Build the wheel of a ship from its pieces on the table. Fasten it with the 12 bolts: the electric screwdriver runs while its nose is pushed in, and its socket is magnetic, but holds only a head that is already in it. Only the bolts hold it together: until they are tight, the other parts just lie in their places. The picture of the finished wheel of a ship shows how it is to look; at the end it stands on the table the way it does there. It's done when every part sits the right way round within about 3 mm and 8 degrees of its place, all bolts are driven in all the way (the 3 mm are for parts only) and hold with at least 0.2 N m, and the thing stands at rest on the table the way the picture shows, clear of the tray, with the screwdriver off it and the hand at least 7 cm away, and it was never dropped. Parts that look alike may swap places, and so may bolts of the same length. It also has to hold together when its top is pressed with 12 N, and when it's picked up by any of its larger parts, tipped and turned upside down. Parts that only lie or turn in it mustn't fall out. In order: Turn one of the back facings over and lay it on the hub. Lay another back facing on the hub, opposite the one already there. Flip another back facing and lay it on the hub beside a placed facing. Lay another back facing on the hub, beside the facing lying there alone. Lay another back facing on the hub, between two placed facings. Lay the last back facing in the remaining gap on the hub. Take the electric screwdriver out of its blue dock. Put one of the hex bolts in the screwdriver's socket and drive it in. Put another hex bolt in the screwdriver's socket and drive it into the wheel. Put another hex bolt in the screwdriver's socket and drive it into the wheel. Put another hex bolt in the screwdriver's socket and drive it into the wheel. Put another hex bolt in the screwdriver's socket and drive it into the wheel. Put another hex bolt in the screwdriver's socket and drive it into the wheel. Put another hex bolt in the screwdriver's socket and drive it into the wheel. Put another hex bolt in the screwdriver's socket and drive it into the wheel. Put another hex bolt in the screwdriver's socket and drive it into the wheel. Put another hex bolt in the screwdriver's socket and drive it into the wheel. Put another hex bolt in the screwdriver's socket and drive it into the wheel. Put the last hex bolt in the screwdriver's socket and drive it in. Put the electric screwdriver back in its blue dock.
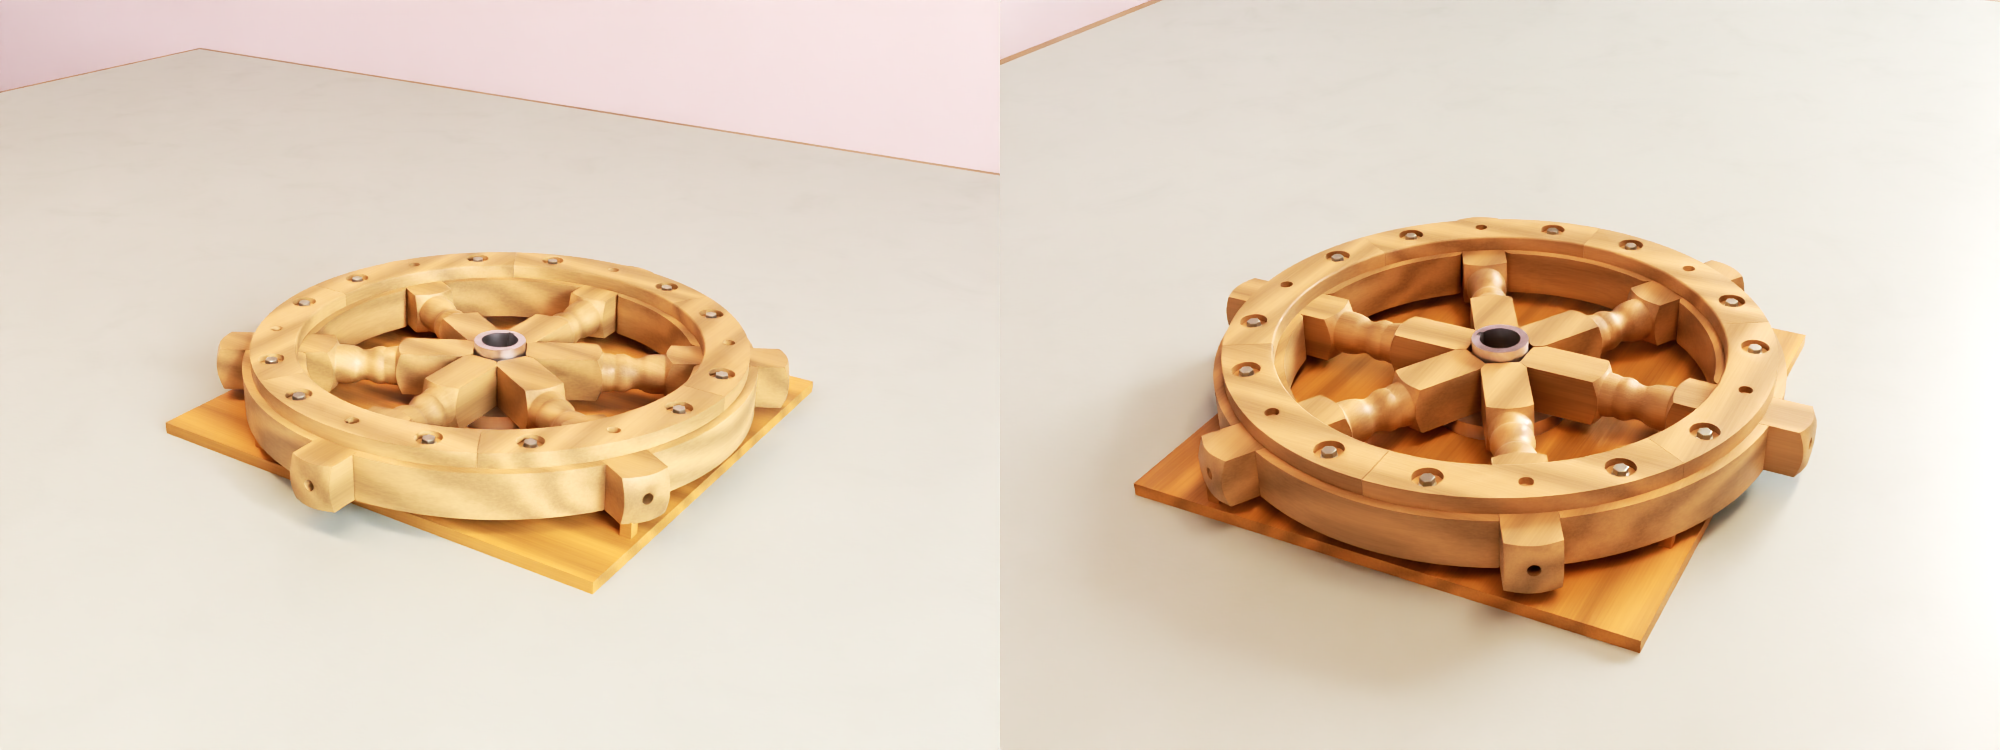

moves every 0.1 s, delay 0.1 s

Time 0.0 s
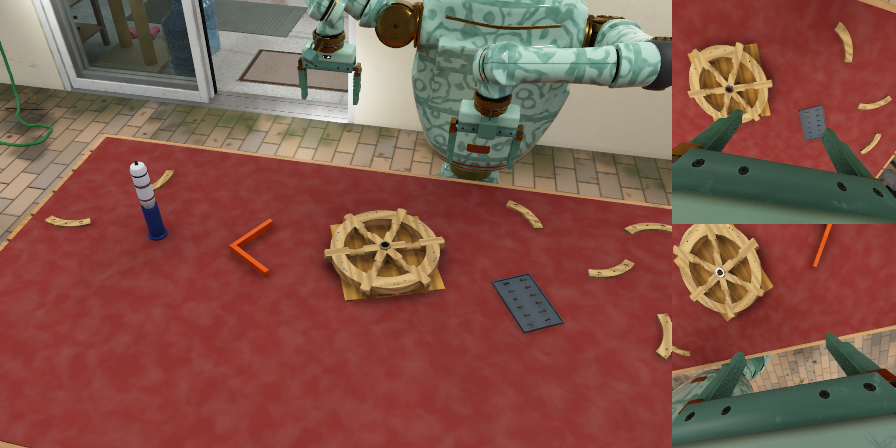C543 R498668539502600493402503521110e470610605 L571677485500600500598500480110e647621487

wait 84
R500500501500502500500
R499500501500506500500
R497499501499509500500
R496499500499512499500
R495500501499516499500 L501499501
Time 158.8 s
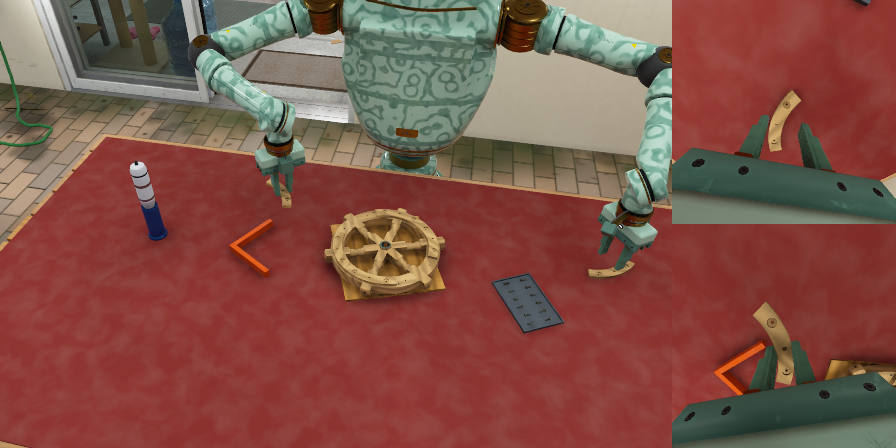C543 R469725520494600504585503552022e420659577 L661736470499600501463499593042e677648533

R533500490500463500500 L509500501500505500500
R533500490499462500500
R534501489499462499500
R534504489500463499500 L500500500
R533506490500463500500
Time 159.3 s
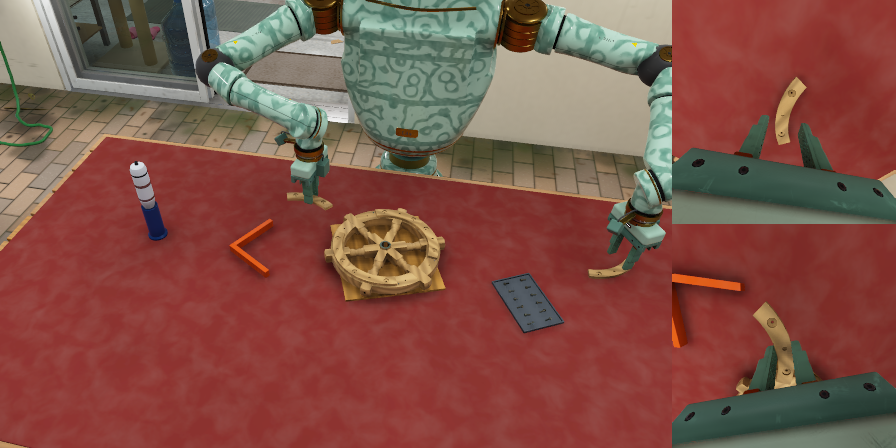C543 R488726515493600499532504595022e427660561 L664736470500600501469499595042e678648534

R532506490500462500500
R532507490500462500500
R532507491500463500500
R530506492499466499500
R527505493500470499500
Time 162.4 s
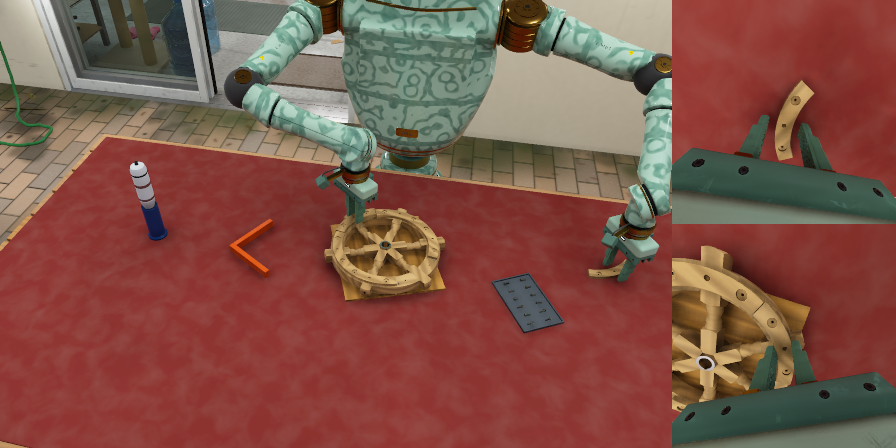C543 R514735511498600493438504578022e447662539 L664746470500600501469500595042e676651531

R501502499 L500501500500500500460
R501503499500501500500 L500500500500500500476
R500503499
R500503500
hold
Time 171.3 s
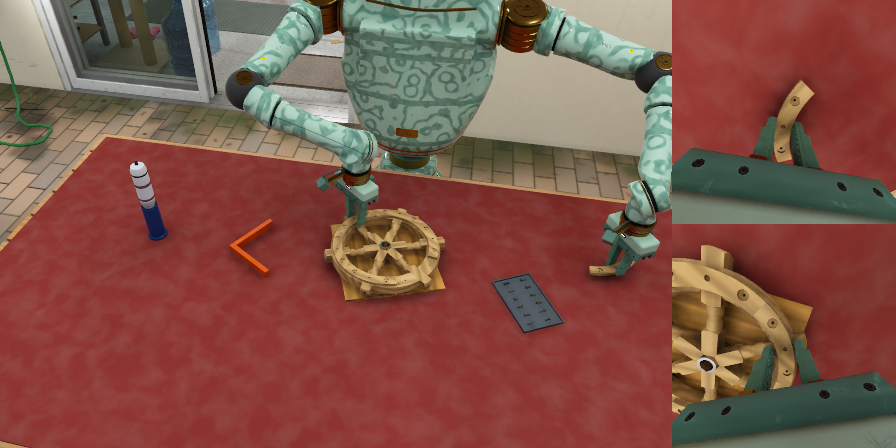C543 R514736510498600494439503579030e448662538 L664742470500600501468500595022e677650533

L472474498500496500500e499490497
R499499500500500500470 L462482497500496500500
R499498500 L455490496501496500500
R499496500500500500520 L450498496501496500500
R499491500 L447501495500495500500
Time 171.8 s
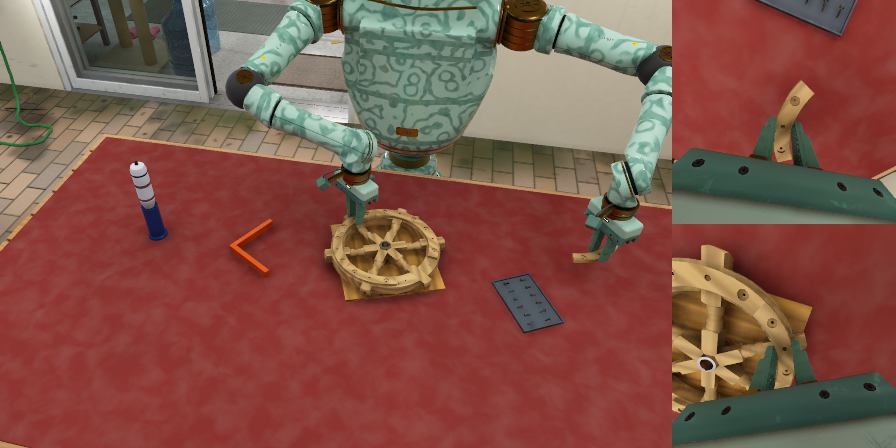C543 R514735510498600494438503579022e448662539 L648730469501600501461500592022e675647530

R499487500500500500538 L447501495500495500500
R495480500500502500500 L448500495500496501500
R490473500500505500500 L449500496500496501500
R484466500500507500500 L449500496499496500500
R479461500500510500500 L449500496499496500500
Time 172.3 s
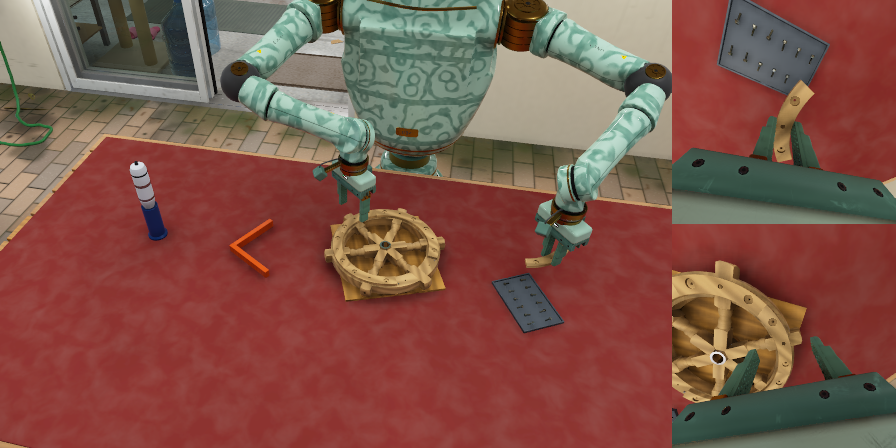C543 R512727510498600494441504581072e445656539 L621731466500600501454499589022e664650517

R475457499500512500500e479479514 L449500496500496500500e469504476
R473455499500512500500 L449499497500496500500
R472455500500512500500 L448498497500496500500
R472454501500512501500 L448498497500496501500
R472453500501513501500 L448499497499495501500
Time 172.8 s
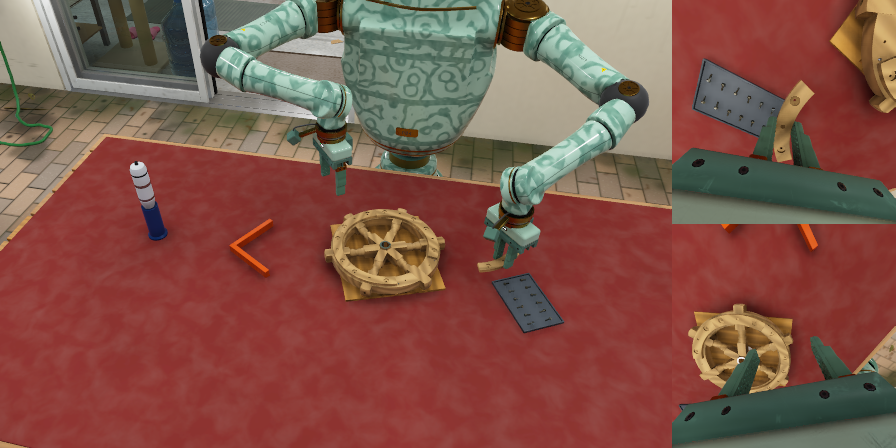C543 R499704509497600493458505591072e434645547 L593731465501600501447499585022e647653505

R472454499501513500500 L448500497499495500500
R468459499500512500500 L448501496500496500500
R464466500500512500500 L448501496500496500500
R459477500501513501500 L453501497499496501500
R454486499501513501500 L460502498499497501500
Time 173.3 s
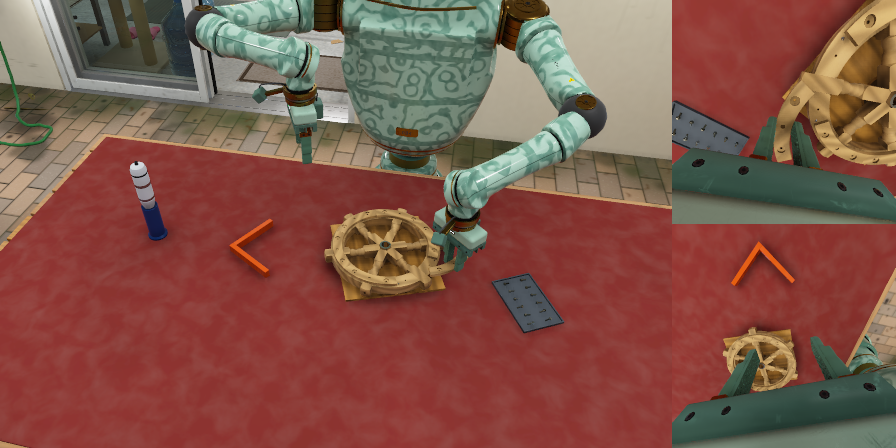C543 R483682508495600494480504598072e426633558 L566731463501600502440499580022e623656497

R451494499500512500500 L470503498499498500500
R450499500500512500500 L479503498499498500500
R449501500500513501500 L489502499
R449501498500513501500 L496501500
R448501498500512501500
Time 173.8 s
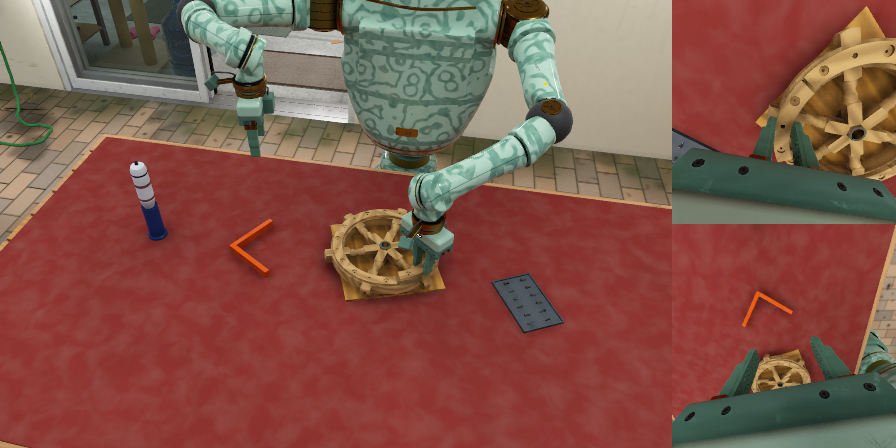C543 R457679508494600497503504600072e419632572 L551733462501600501437500578022e609658497

R447501498500512501500
R446500499500512501500
R445499501500512501500
R445500501500513501500
R446502499500513501500
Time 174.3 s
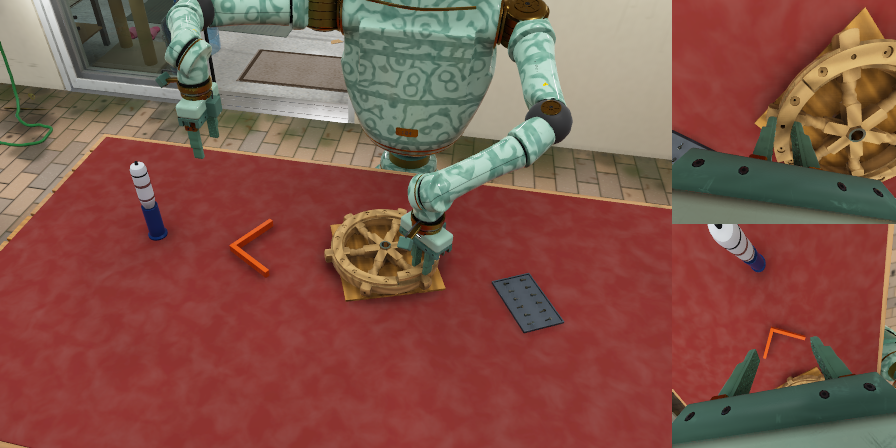C543 R428679507494600498525503597072e417632580 L551733462501600501437500578022e609659497

R446503498500512501500
R446503498500512501500
R451503499500512501500
R458503499499510502500
R468501499499507502500
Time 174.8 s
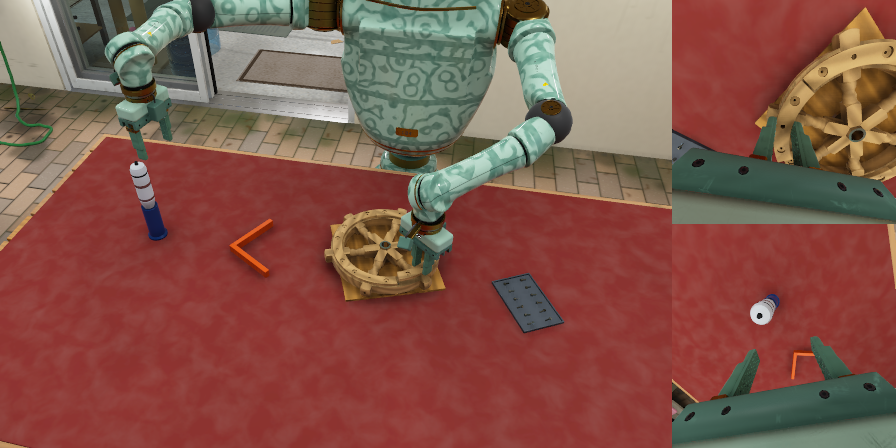C543 R397681506494600500549503587072e418633576 L551733462501600501437500578022e609659497

R479500499500505501500
R489500500500503501500
hold
R499499500
hold
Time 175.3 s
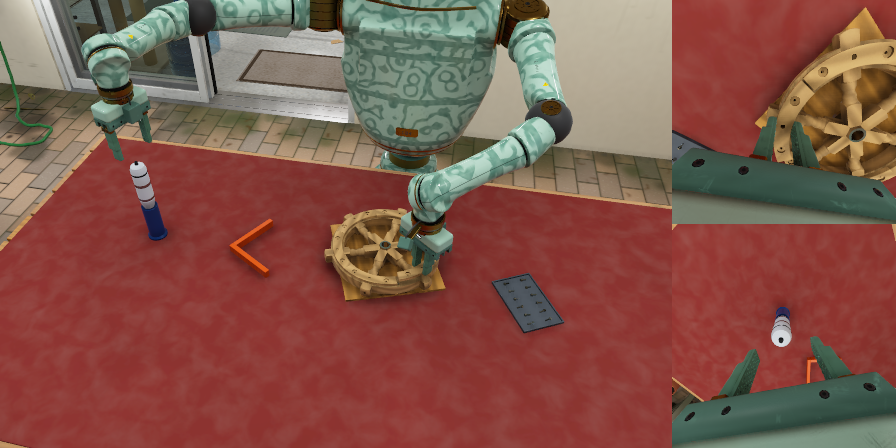C543 R389681506493600500554504584072e419633573 L551733462501600501437500578022e609659497

hold
hold
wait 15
R500503500 L500501500
R499507499 L500504500500500501500
R499514498 L500506500
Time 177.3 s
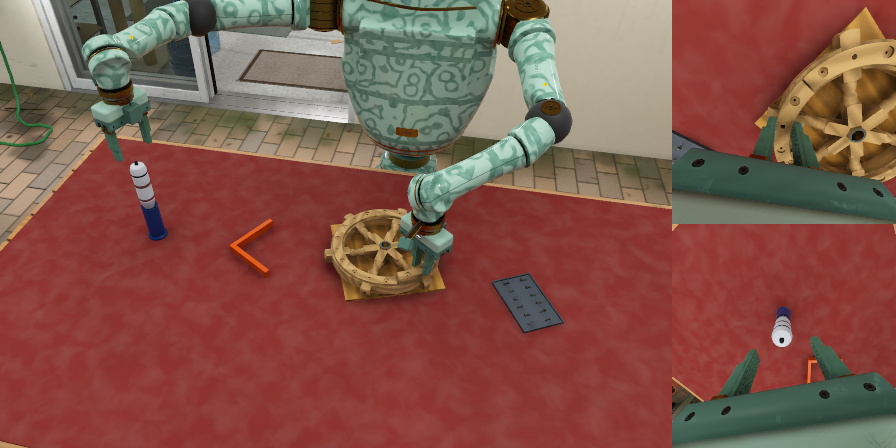C543 R389682505492600500554504584072e419633573 L551734462501600501437500578022e609659497

R499521498 L500507500500500501500
R499527499 L499506501
R499529500 L499504501
R500529501500500500500 L499502502
R500528501 L499501503
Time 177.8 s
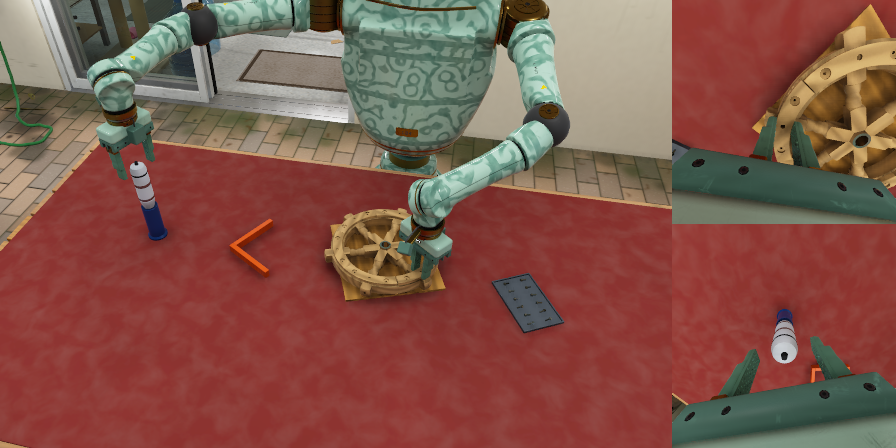C543 R388695505493600501554504584072e419638572 L551737462499600501437499578022e608661497

R501525500 L499501502
R501521500 L499501502
R500517500 L500502501
R500513500 L500502501
R500509500 L500502500
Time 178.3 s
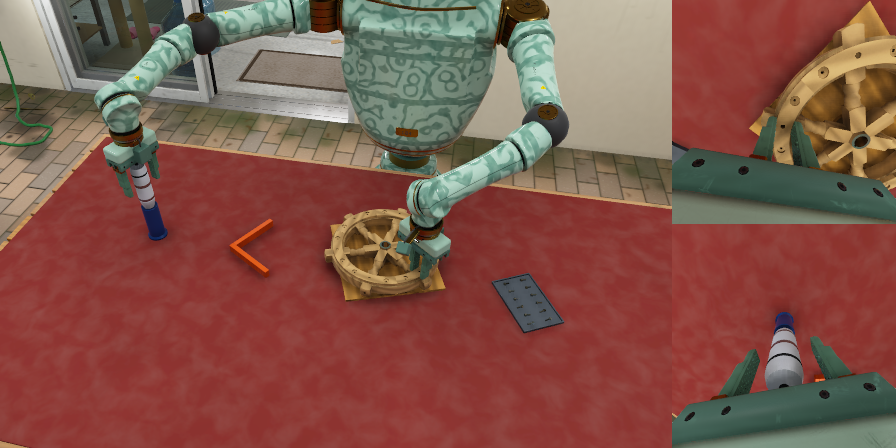C543 R388707505493600501554503584072e419643571 L550737463499600501437499578022e608661497

R501505500 L500503500
hold
R500501500
R500500500500500500460
R500499500500500500460
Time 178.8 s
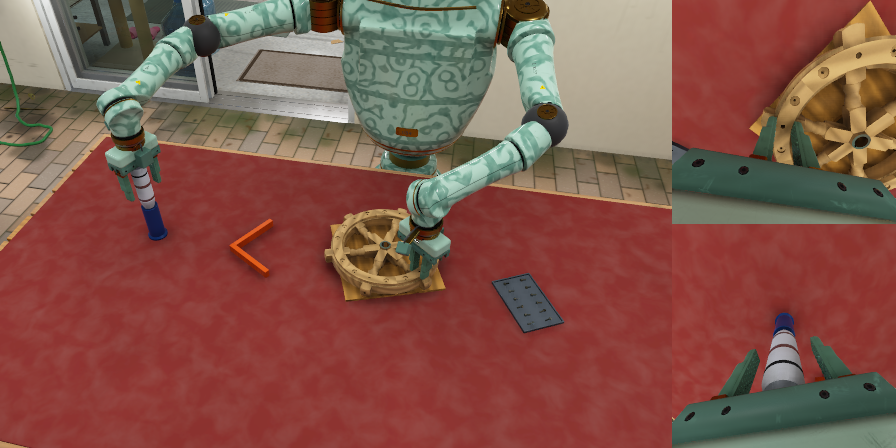C543 R389710505492600501554504584071e420645570 L550737463500600501437499578022e608661497

R500499500500500500460
R500500500500500500490
R500500500500500500490
R500500500500500500490
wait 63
R500499500
R500497500 L501502500
R500494500 L501501500500500501514
R500490500 L501500501500500501508
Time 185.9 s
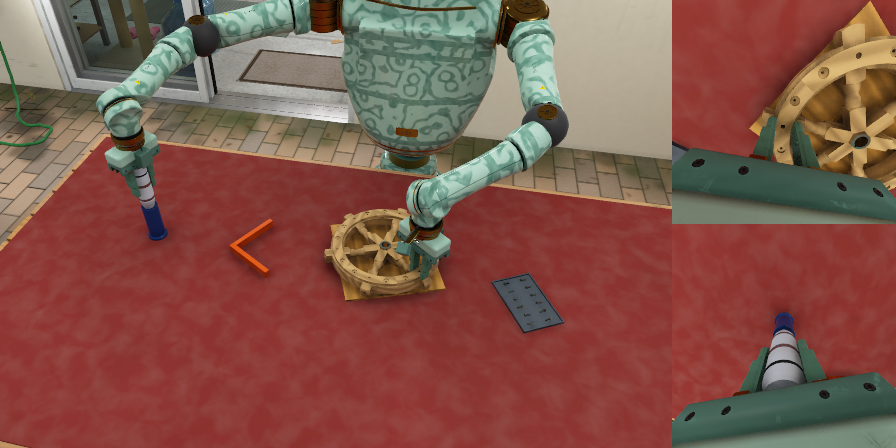C543 R388709505493600501554503584037e420645570 L550737463499600501437499578022e608661497

R500484500
R501478501
R501473501 L500499500
R501468501
R501465500 L500498500499500500470
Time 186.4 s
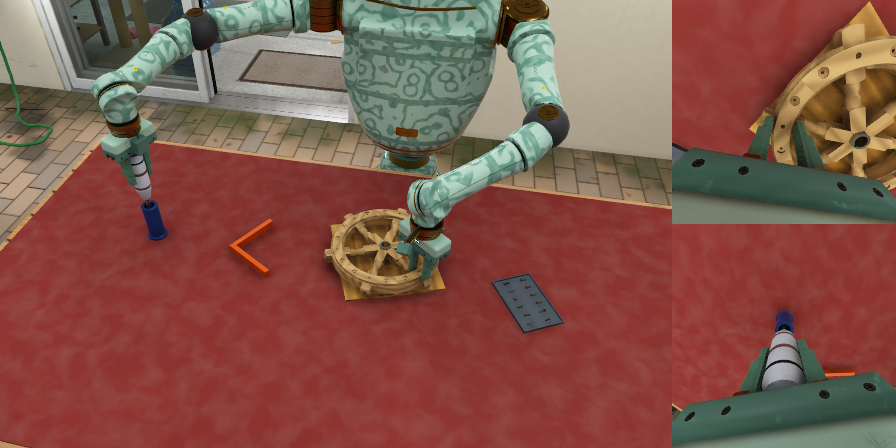C543 R388699505493600501554504584037e419641572 L550738463499600501437499578030e609662497

R501465500 L501496501
R500466501 L501493500500500500520
R500469501 L500488500
R501473500 L499483500
R501480500 L500479500
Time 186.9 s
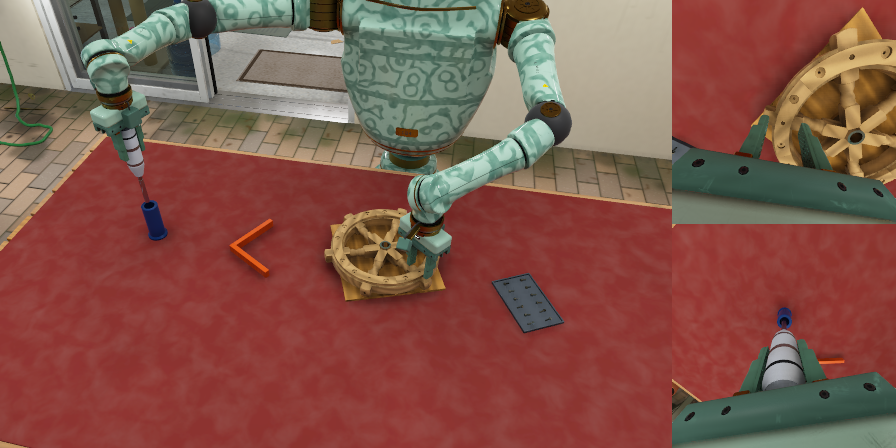C543 R388683505493600501554503584037e419634572 L550734463499600500437499578042e609660497

R501487500 L502478500
R501493500 L502482501
L501487502
R500498501
L500498501
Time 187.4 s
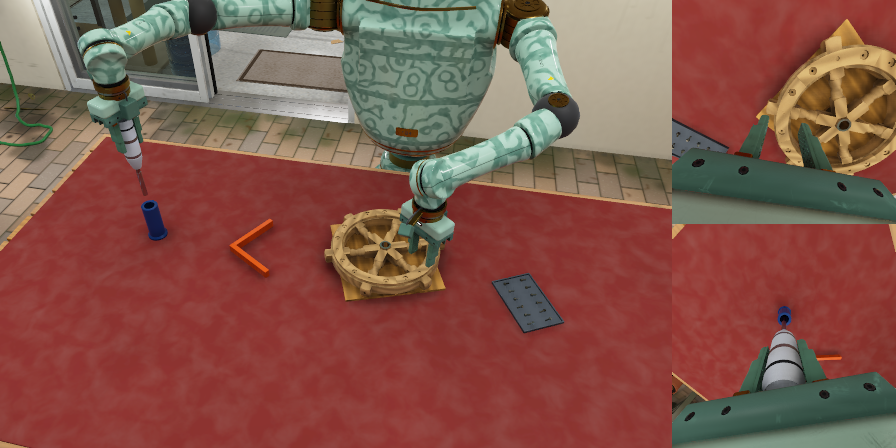C543 R388678505493600501554503584037e420631571 L550725463499600500437499578042e611654496

hold
hold
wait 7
B500504498
B499514494
B498527488
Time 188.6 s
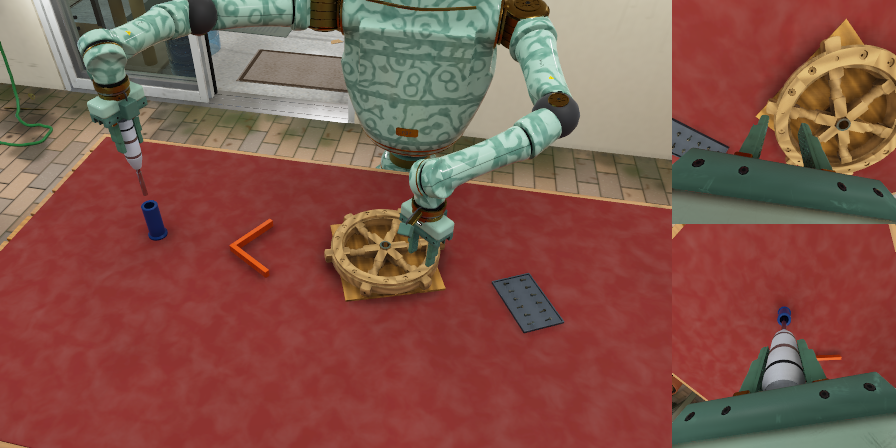C543 R389679505493600501554503584037e420631571 L550725463499600501437499578042e611654495

B498539483
B498548479
B498555476
B498559474
B498561474
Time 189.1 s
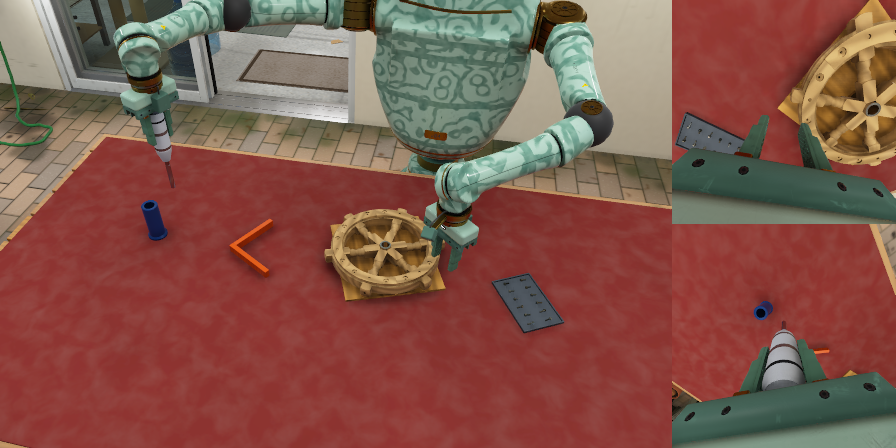C543 R406678513493600501560503580037e439631576 L564725459499600501443499582042e625654488

B497559475
B497553477
B498544481
B499534486
B499522491
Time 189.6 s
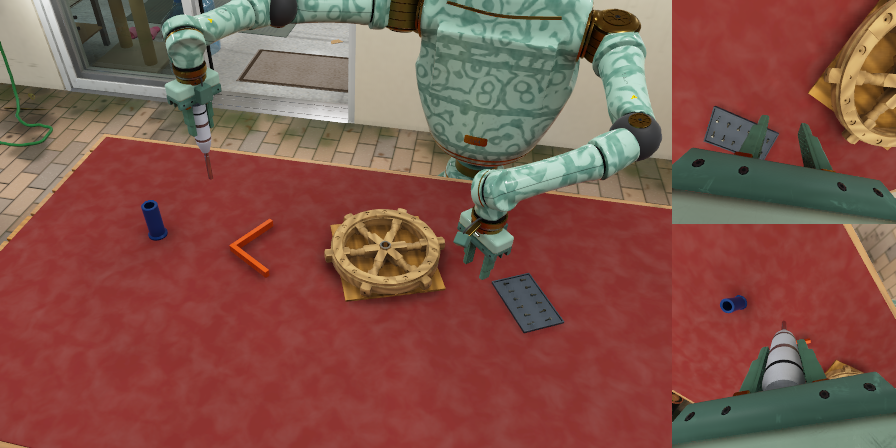C543 R426678520493600502567504575037e465631580 L579725453499600501450499587042e643654476

hold
hold
hold
hold
L502499500
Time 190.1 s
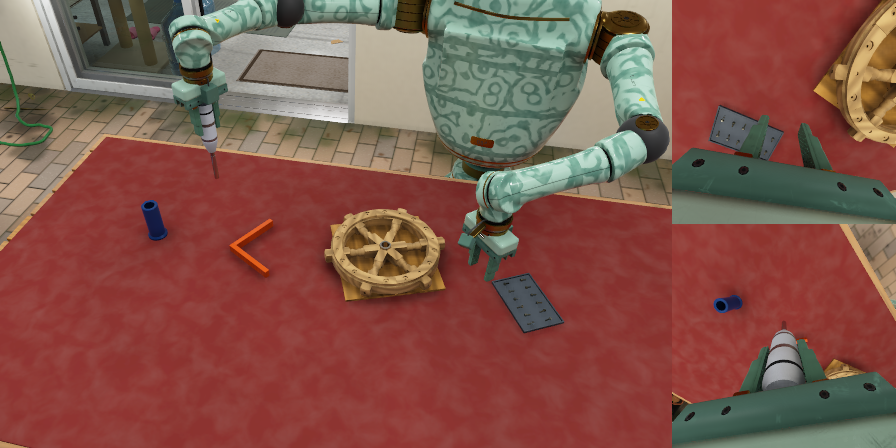C543 R428679521493600502567503574037e471631581 L581725452499600501451499587042e646654474

hold
hold
hold
hold
hold
hold
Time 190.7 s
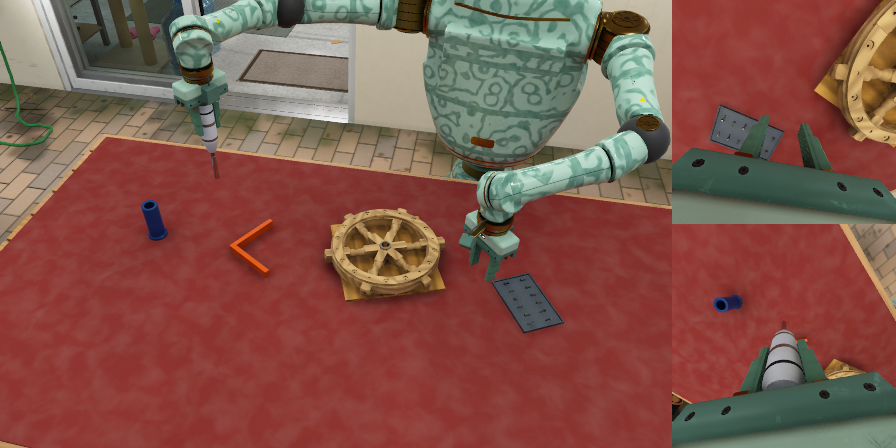C543 R428678520493600502567503574037e470631580 L581725452499600501451499587042e646654474

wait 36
L505500501500502500500
L511500501500505500470
L522501500500510500500
L533503500500515500500
L544505501500521500500
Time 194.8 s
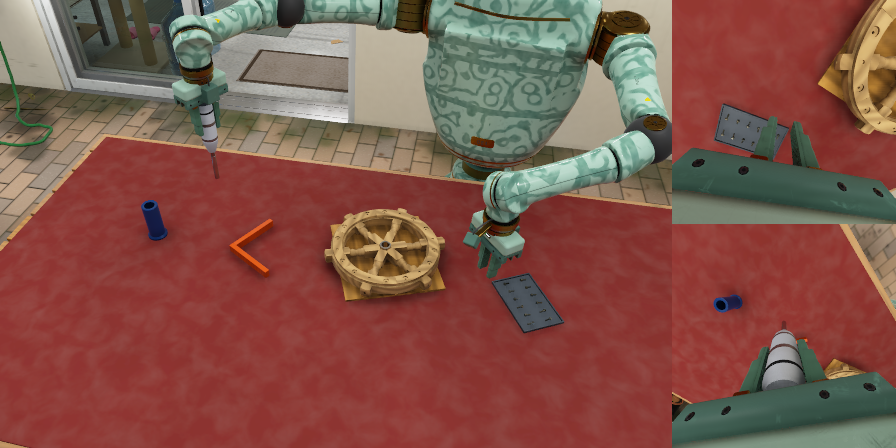C543 R428678520493600502567503574037e470631580 L585725452499600501458499591012e651654473

L553506502500525499500
L554506503500525499500
L549506503501522499500
L537504503501517499500
L525503502500511500500
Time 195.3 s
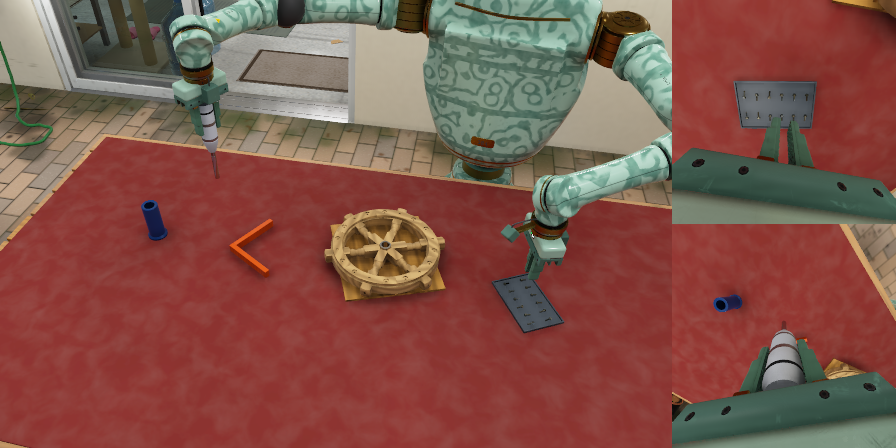C543 R428678520493600502567503574037e470631580 L609728452500600501498499600012e674651474

L513501501500506500500
L506500500
hold
hold
hold
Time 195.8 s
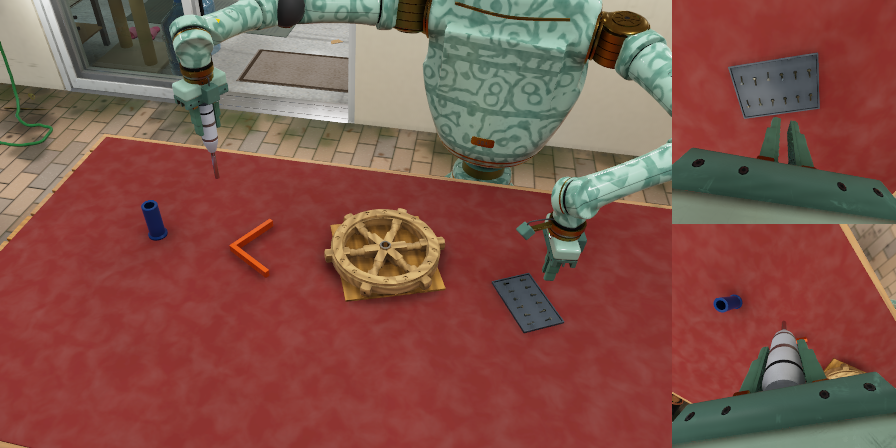C543 R428678520493600502567503574037e470631580 L616729452500600501509499600012e680650476

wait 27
L500500500500499500500
L500500500500494500500
L500501500500487499500
L500502498500478499500
L500503497500469499500
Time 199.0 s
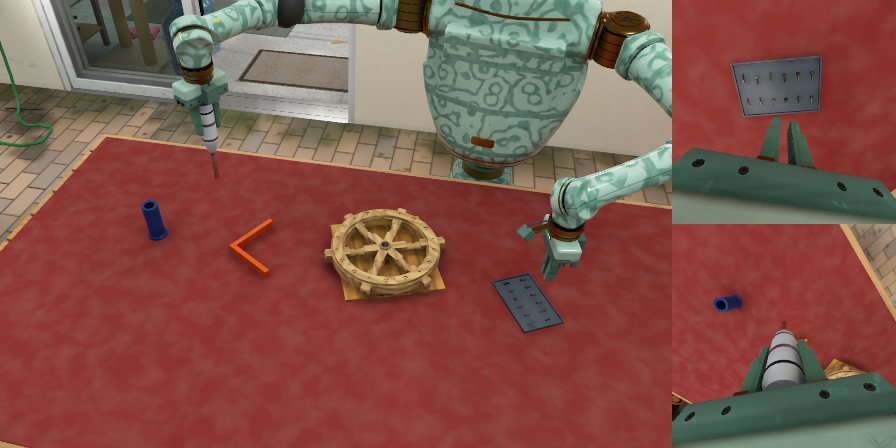C543 R428678520493600502567503574037e470631580 L616729452501600501499499600012e679651476

L500504496500462499500
L499505496500457499500
L499505496500455499500
L499504495501455499500
L499503496501455499500
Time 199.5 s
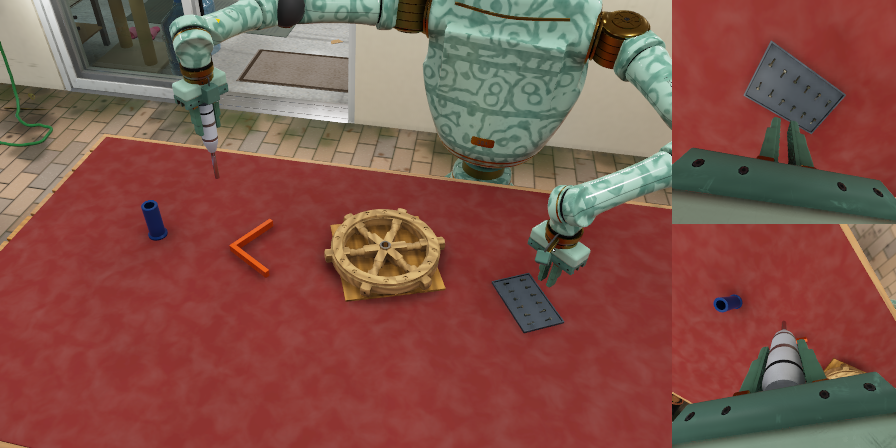C543 R428678520493600502567503574037e470631580 L617732451502600502435499576012e678656476

L499503496501455499500
L499504496501455500500
L499505496501455500500
L499505496501455500500
L498504496501455500500
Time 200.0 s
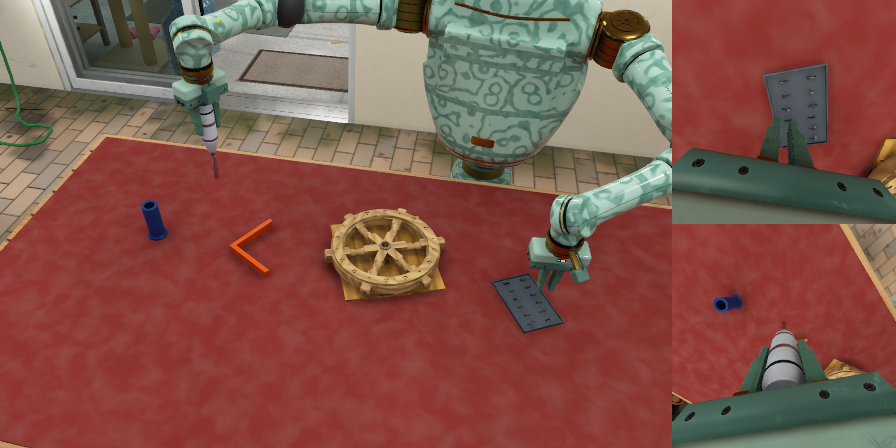C543 R428678520493600502567503574037e470631580 L616734452500600506400500503012e676661477

L498504496501455500500
L498504496501455501500
L498504495500455501500
L499504495500455501500
L499504495501456501500
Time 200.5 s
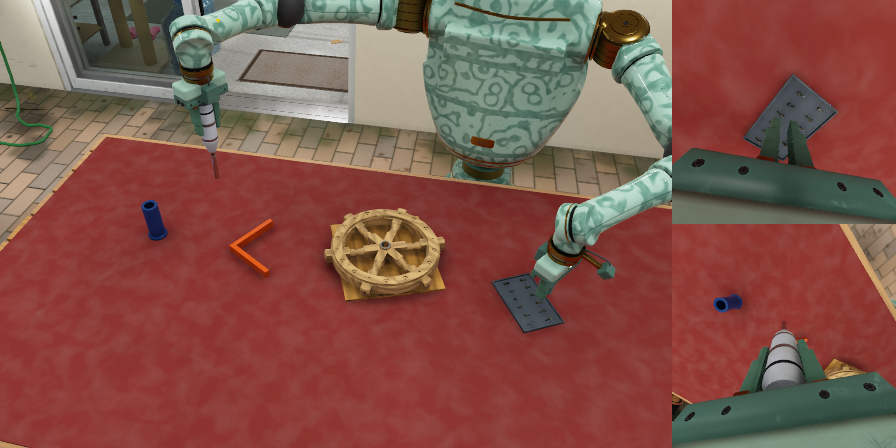C543 R428678520493600502567503574037e470631580 L613737451495600506430500428012e677667479

L499504495501455501500
L498504495500455501500
L499504494499457501500
L499504495499461501500
L500503496500468501500
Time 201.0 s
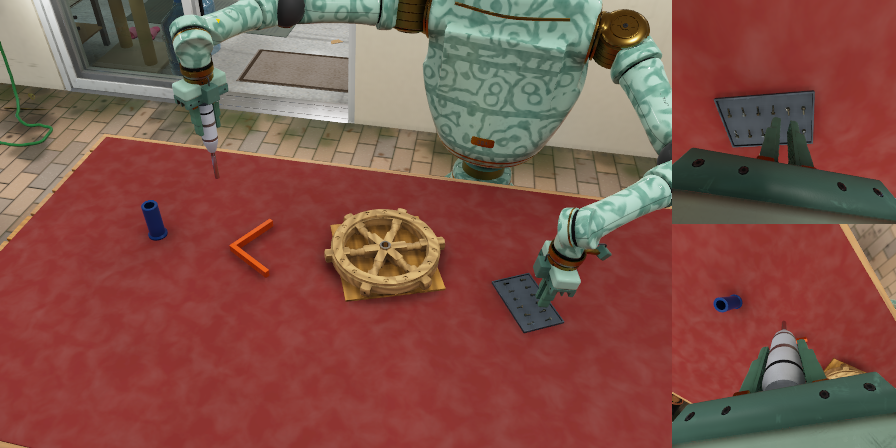C543 R428678520493600502567503574037e470631580 L609739447491600499511500401012e677675483

L500502498500477501500
L500501498499486501500
L500500500500493501500
L500499500500498500500
hold
